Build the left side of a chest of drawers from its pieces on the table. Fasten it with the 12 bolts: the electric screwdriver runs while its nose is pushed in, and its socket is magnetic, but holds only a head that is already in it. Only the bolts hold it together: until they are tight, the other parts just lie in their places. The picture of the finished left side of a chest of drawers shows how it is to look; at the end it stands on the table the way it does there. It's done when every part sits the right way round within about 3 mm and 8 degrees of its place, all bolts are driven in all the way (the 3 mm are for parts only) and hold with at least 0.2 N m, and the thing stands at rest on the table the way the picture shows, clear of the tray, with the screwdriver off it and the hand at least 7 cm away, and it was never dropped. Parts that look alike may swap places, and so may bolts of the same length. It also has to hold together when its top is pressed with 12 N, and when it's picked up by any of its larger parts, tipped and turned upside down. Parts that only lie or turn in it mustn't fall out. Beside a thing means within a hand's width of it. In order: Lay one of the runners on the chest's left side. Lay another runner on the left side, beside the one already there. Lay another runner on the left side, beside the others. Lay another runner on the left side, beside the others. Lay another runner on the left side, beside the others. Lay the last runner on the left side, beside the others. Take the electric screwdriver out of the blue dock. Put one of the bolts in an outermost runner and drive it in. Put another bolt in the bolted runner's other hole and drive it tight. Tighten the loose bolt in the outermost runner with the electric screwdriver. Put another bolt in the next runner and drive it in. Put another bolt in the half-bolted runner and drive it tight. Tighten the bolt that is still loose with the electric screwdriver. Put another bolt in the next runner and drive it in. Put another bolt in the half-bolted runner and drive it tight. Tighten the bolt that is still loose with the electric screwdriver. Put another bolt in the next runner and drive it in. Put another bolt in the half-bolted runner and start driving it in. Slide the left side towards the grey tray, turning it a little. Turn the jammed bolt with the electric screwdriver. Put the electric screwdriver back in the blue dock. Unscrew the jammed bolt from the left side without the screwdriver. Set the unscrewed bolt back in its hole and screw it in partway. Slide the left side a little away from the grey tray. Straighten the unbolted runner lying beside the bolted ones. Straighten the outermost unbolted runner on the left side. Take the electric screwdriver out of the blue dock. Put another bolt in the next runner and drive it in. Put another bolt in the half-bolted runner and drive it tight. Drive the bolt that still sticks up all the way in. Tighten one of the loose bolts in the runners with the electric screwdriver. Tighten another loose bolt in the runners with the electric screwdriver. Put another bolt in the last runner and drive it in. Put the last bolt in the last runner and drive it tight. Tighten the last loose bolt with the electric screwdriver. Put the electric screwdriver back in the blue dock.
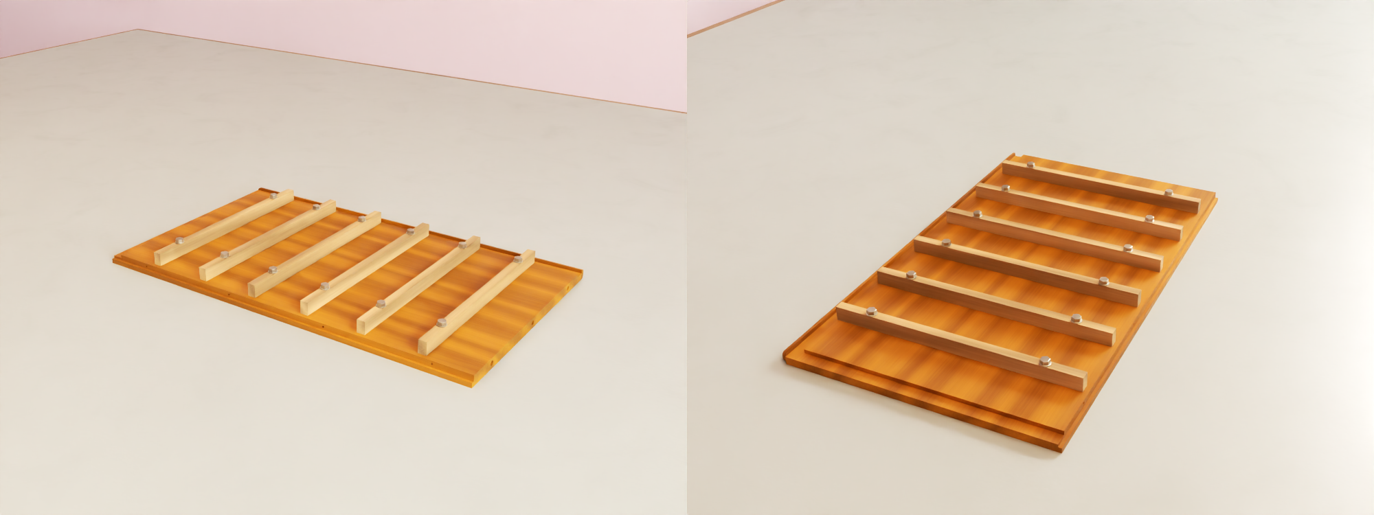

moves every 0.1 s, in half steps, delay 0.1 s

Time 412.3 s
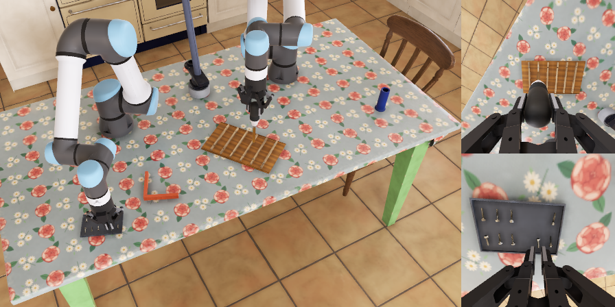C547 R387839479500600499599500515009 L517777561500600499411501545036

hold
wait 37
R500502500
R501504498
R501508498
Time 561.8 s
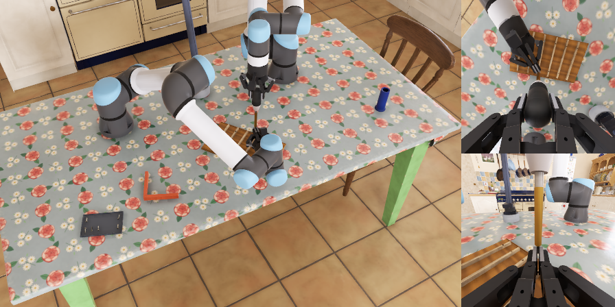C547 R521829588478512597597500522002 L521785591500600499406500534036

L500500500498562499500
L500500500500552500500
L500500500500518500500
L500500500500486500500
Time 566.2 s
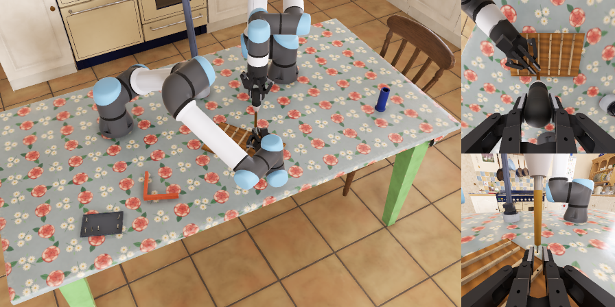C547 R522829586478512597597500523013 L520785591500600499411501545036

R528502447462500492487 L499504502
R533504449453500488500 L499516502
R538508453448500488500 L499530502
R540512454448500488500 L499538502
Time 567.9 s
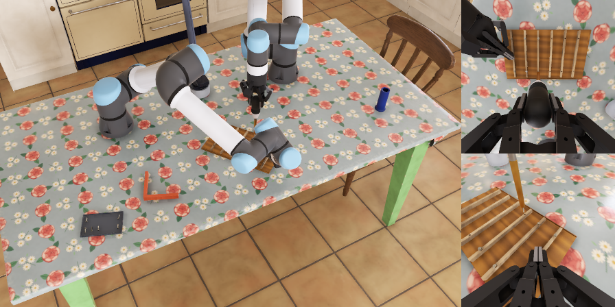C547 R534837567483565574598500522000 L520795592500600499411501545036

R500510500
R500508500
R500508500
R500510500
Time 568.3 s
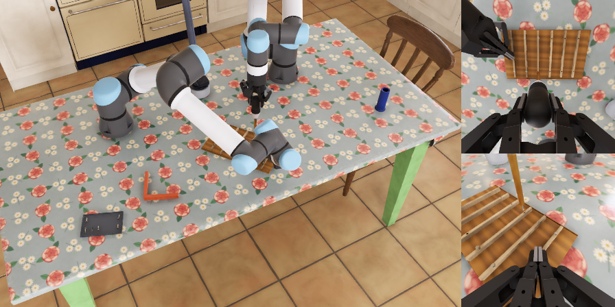C547 R534839567483565574598500522000 L520795592500600499411501545036

hold
hold
hold
hold
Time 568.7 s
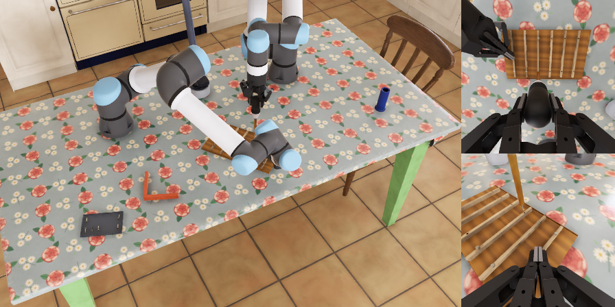C547 R534839567483564575598500522000 L520795592500600499411501545036

hold
hold
hold
hold
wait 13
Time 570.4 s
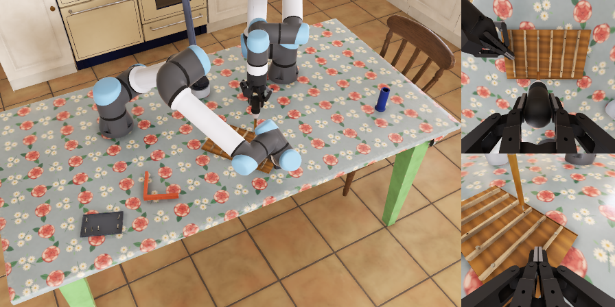C547 R534839567483564575598500522000 L520795592500600499411501545036

hold
hold
hold
hold
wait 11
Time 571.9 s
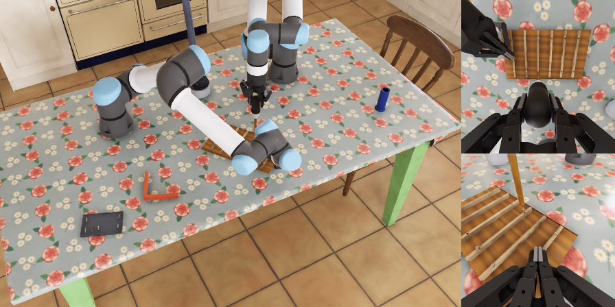C547 R534839567483564575598500522000 L520795592500600499411501545036

hold
hold
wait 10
L503502499
L503504497
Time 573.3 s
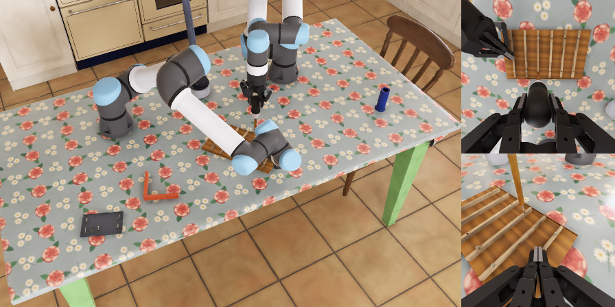C547 R534839567483564575598500522000 L520795592500600499411501545036

L501504498
L500502500
L500502500
L500504500
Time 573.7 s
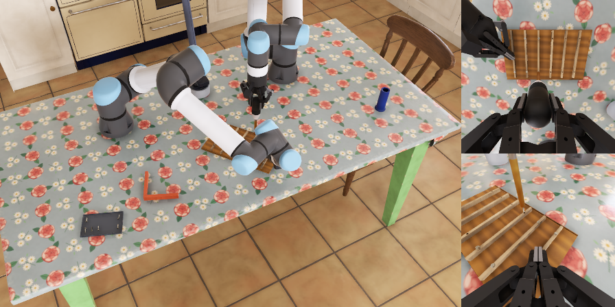C547 R534839567483564575598500522000 L521797591500600499411501545036

L500504500
L500504500
L500504500
L500506500
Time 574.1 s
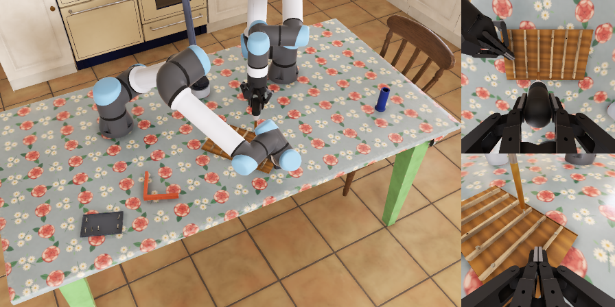C547 R534839567483564575598500522000 L521798591500600499411501545036

L500506500
L499504502
L500502500
L500500500
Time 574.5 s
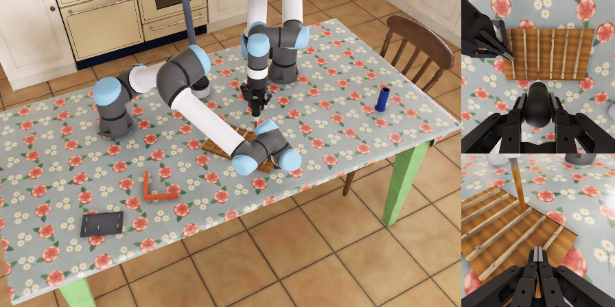C547 R534839567483564575598500522000 L521799591500600499411501545036

L500500500
L500500500
L501502498
hold
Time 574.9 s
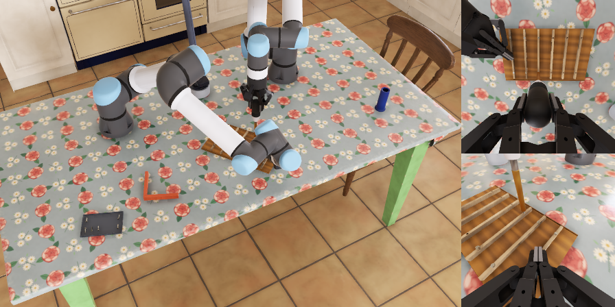C547 R534839567483564575598500522000 L521800591500600499411501545036

L503502499
L504502502
L501500503
L498500504
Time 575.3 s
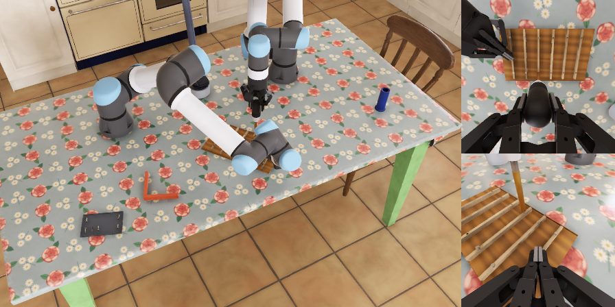C547 R534839567483564575598500522000 L521800591500600499411500545036

hold
L497500501
hold
L499502497
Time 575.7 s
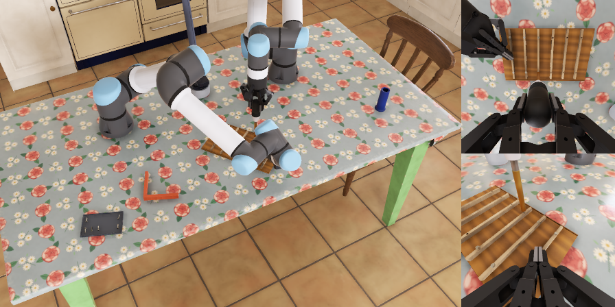C547 R534839567483564575598500522000 L520800592500600498411501545036

L499500497500500500500
L501500498
L502500496
L503500497
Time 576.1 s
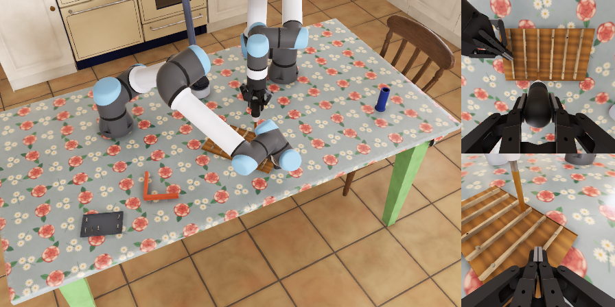C547 R534839567483564575598500522000 L520800591500600499411501546036

L502500501
hold
L499500502
hold
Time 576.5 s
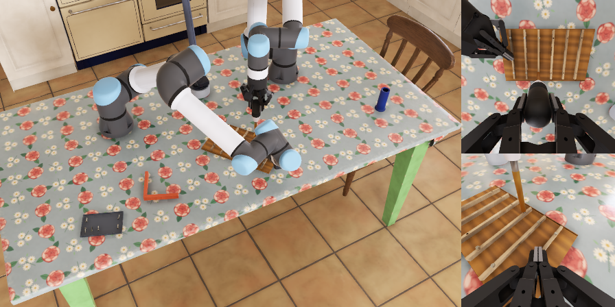C547 R534839567483564575598500522000 L521800591500600498411501545036

hold
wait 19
L500502500
L500506500
L500508500
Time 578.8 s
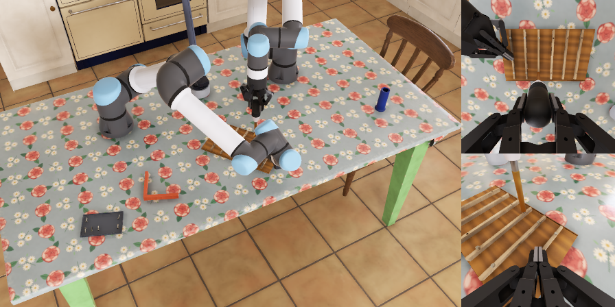C547 R534839567483564575598500522000 L521800591500600498411501545036

L500508500
hold
L500508500
hold
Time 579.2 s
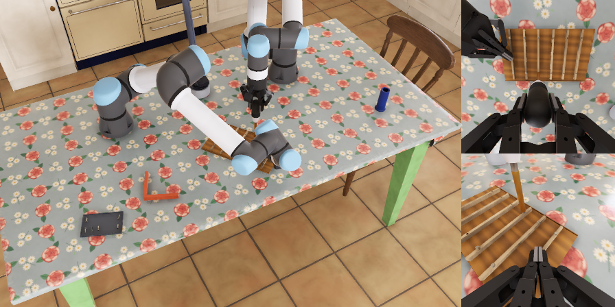C547 R534839567483564575598500522000 L520800591500600499411501545036

L500508500
hold
hold
L500508500
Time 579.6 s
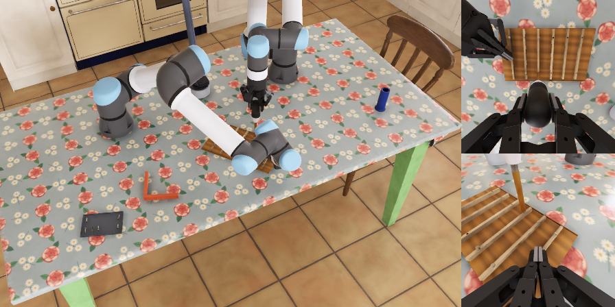C547 R534839567483564575598500522000 L520801591500600499411501545036

hold
L502508501
hold
L500510500
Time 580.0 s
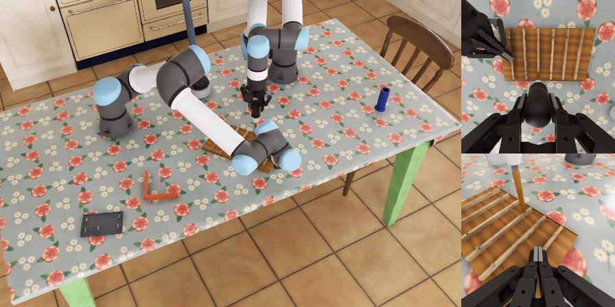C547 R534839567483564575598500522000 L521801591500600499411500545036

hold
hold
hold
hold
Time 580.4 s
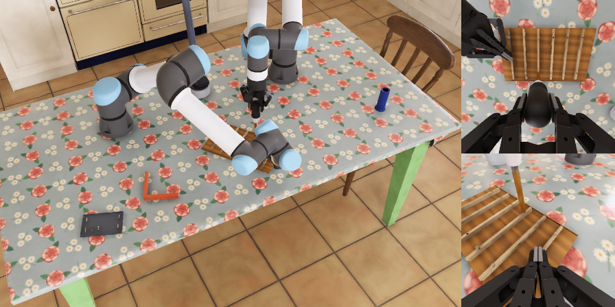C547 R534839567483564575598500522000 L520801591500600499411501545036

hold
hold
L500510500
hold
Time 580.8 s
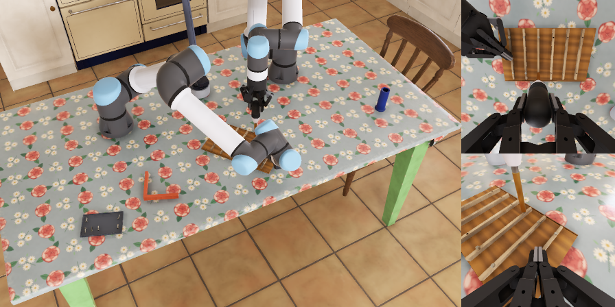C547 R534839567483564575598500522000 L520801591500600499411501545036

hold
hold
hold
hold
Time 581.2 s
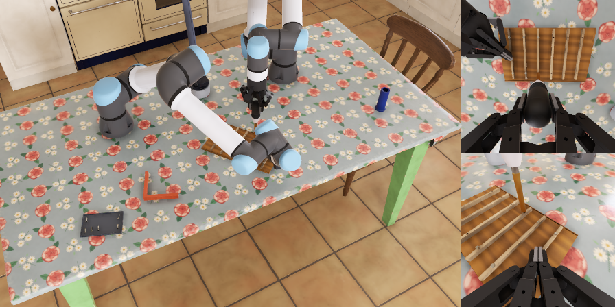C547 R534839567483564575598500522000 L520801591500600499411501545036

hold
L502510501
hold
hold
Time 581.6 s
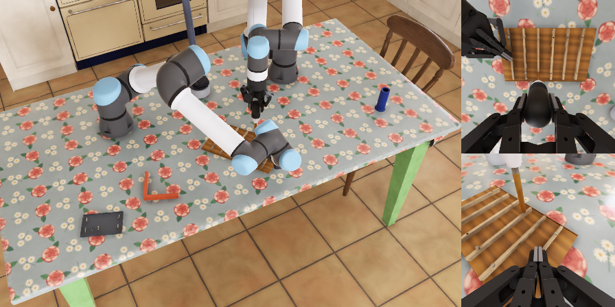C547 R534839567483564575598500522000 L521802591500600499411500545036

hold
hold
hold
hold
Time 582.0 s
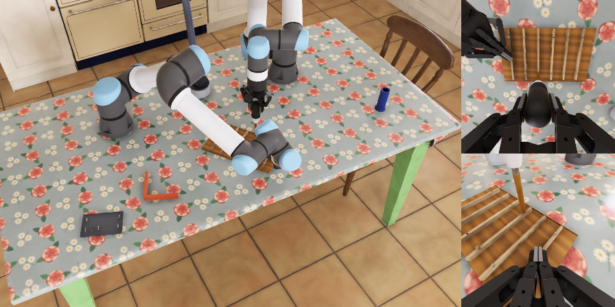C547 R534839567483564575598500522000 L521802591500600499411500545036

L500510500
hold
hold
hold
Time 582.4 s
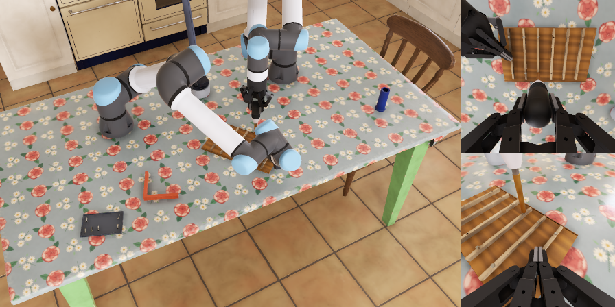C547 R534839567483564575598500522000 L520802591500600499411501545036

hold
hold
hold
hold
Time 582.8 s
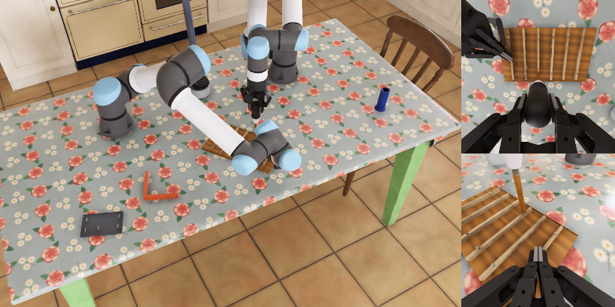C547 R534839567483564575598500522000 L520802591500600499411501545036

hold
L500510500
hold
hold
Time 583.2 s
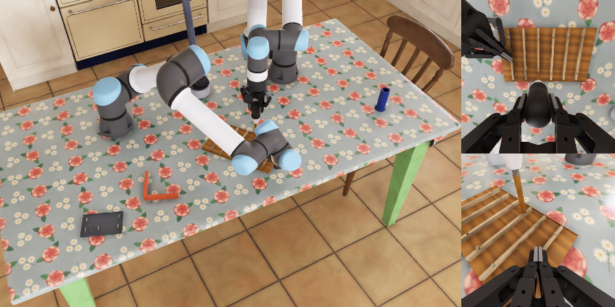C547 R534839567483564575598500522000 L520802591500600499411501545036

hold
hold
hold
hold
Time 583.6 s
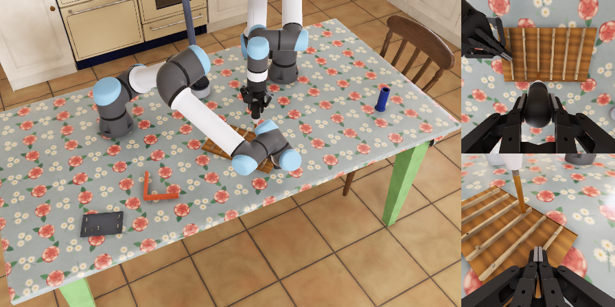C547 R534839567483564575598500522000 L520802591500600499411501545036

hold
L502510501
hold
hold
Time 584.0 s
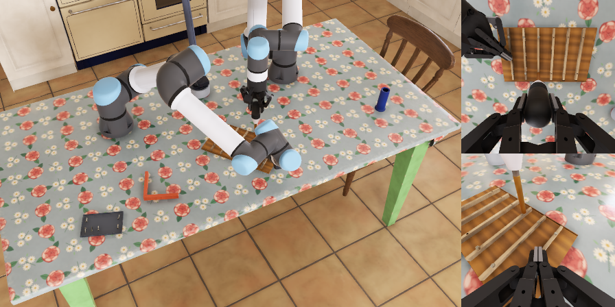C547 R534839567483564575598500522000 L521802591500600499411500545036

L500508500
hold
hold
L500510500
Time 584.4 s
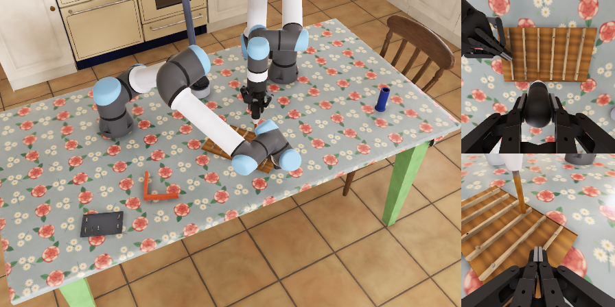C547 R534839567483564575598500522000 L520802591500600499411500545036

hold
hold
L502508501
hold
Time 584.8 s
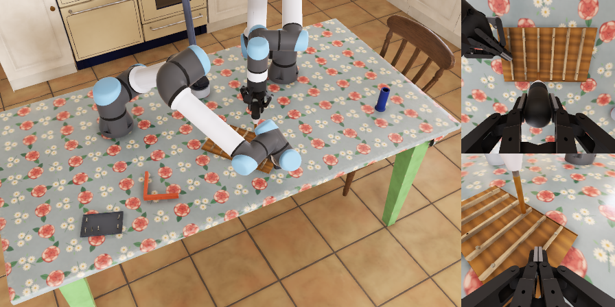C547 R534839567483564575598500522000 L520803591500600499411501545036

hold
L500510500
hold
hold
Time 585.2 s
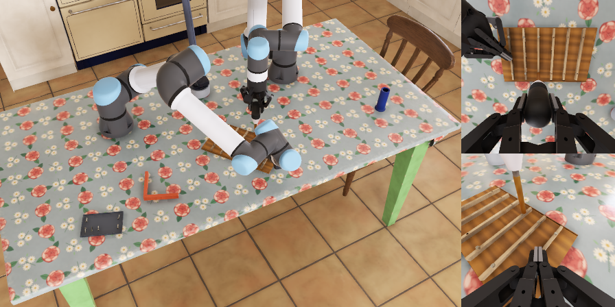C547 R534839567483564575598500522000 L520803591500600499411501545036

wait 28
L502506501
L502500501
L500490500
L500476500
L497462492
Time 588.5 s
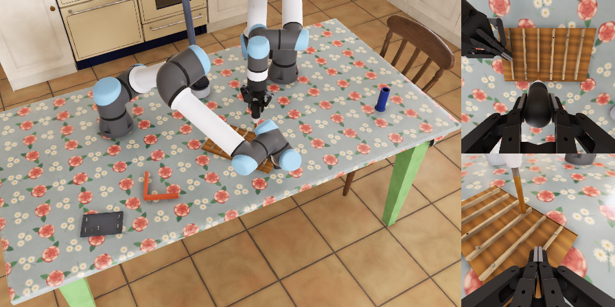C547 R534839567483564575598500522000 L520801591500600499411501545036

L484460471
L473470451
L466486437
L463496429
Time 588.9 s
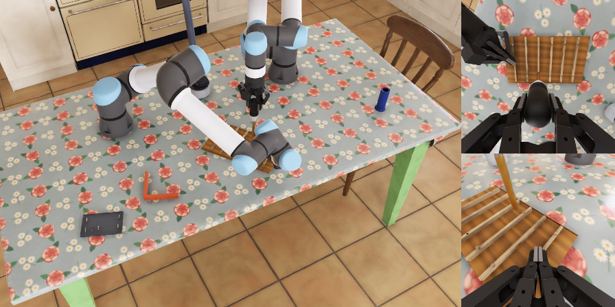C547 R534839567483564575598500522000 L517794586501600499411501545036

L463500429
L465502435
L472510449
L482516466
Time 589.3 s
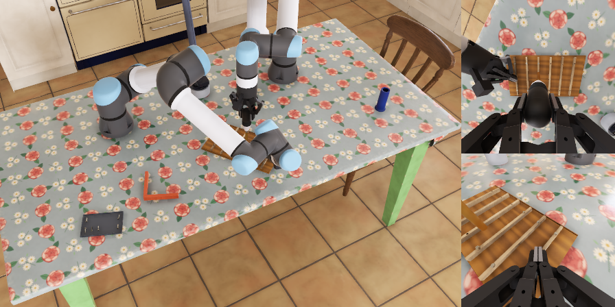C547 R534839567483564575598500522000 L510794571501600499411501545036

L492518483
L498514495
hold
hold
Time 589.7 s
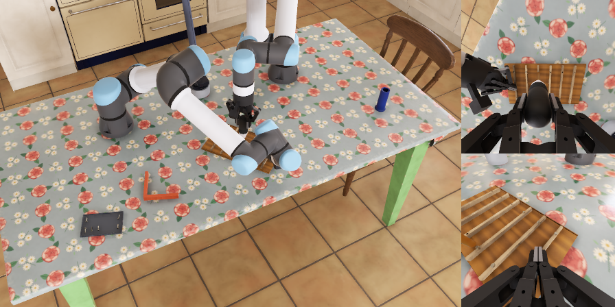C547 R534839567483564575598500522000 L507798566500600499411501545036

hold
hold
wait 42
L501500498
L501502498
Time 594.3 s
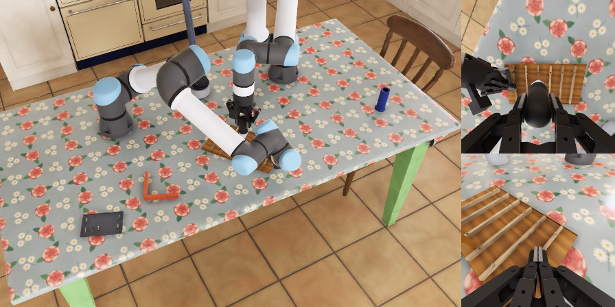C547 R534839567483564575598500522000 L507798566500600498411501546036

L501506498
L501508498
L500512500
L500512500
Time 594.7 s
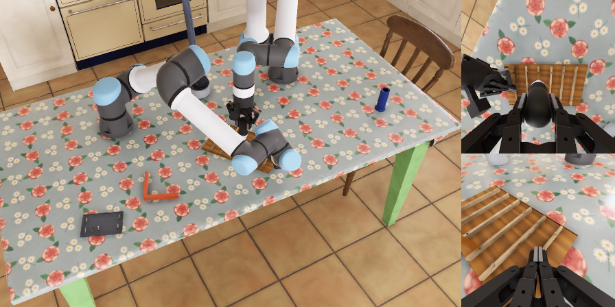C547 R534839567483564575598500522000 L507800566500600498411501545036

L500510500
L500512500
hold
hold
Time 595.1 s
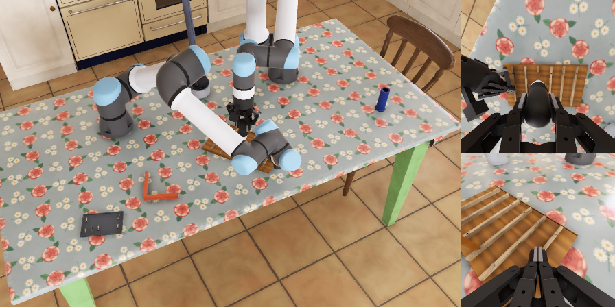C547 R534839567483564575598500522000 L507801565500600499411500546036

L502508501
L502510501
hold
hold
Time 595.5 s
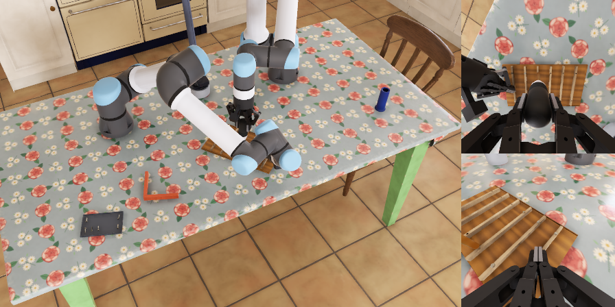C547 R534839567483564575598500522000 L507801566500600499411500545036

hold
L502510501
hold
L500508500
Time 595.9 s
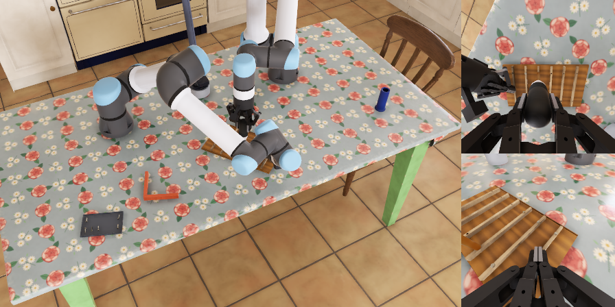C547 R534839567483564575598500522000 L507802566500600499411501545036

L500510500
hold
hold
hold
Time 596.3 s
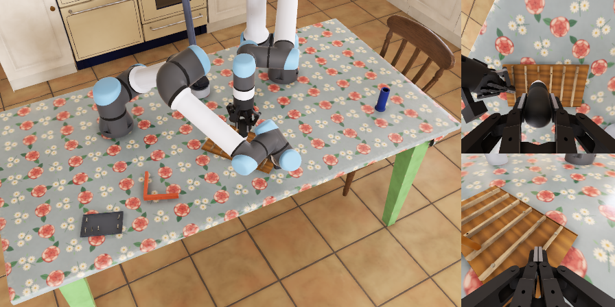C547 R534839567483564575598500522000 L507802566500600499411501545036

L500510500
hold
hold
hold
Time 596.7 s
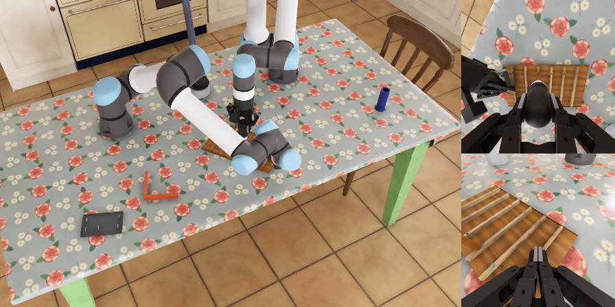C547 R534839567483564575598500522000 L507802566500600499411501545036

hold
L502510501
hold
L500510500
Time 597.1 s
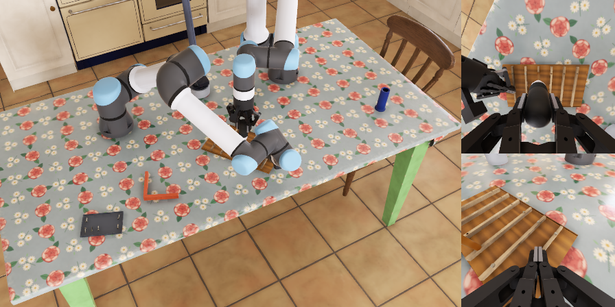C547 R534839567483564575598500522000 L507802566500600499411500545036

hold
hold
hold
hold
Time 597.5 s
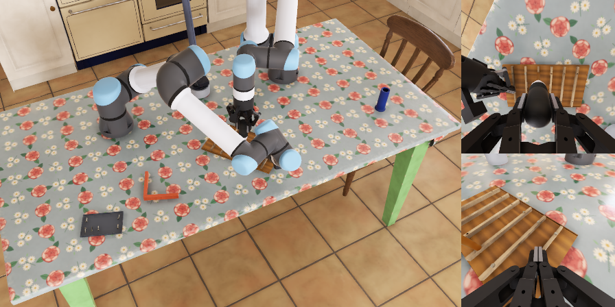C547 R534839567483564575598500522000 L507802566500600499411501545036

hold
hold
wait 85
L502506501
L502500501
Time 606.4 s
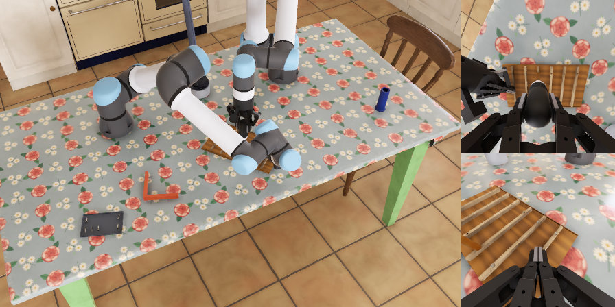C547 R534839567483564575598500522000 L507802566500600499411501545036

L500488500
L500474500
L500454500
L500430500
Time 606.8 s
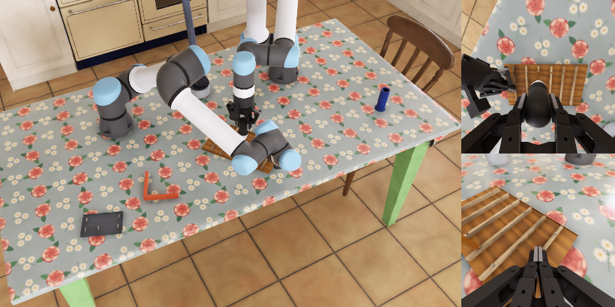C547 R534839567483564575598500522000 L507798566500600498411501545036

R500504500498500499514 L501420498
R498488499 L500420500
R500468489500500500504 L500430500
R509444469 L500448500
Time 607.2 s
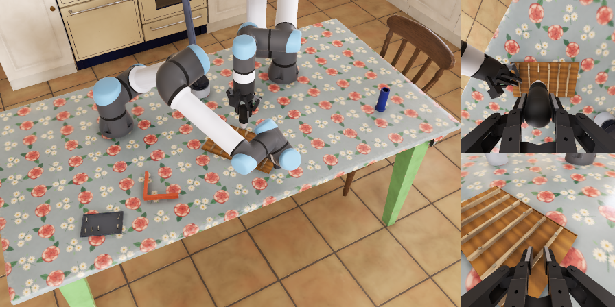C547 R534837567483565574598500522020 L507782566500600498411501545036

R499442447498502499500 L500472500
R472454435496510498500 L500488500
R442470433496522500500
R421486441494532499500 L500498500
